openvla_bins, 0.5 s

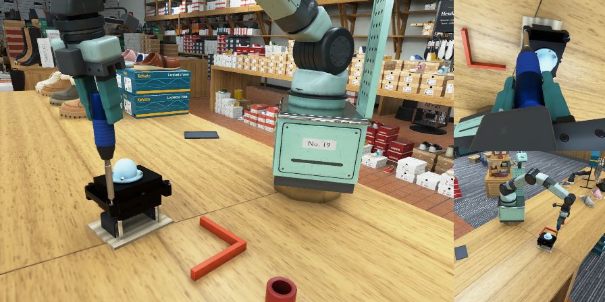R -208 -65 537, 5 87 50, -91 -17 39, 34. Camera 389, 4 -95 -32

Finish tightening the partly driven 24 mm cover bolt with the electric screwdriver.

128 130 129 128 128 128 65
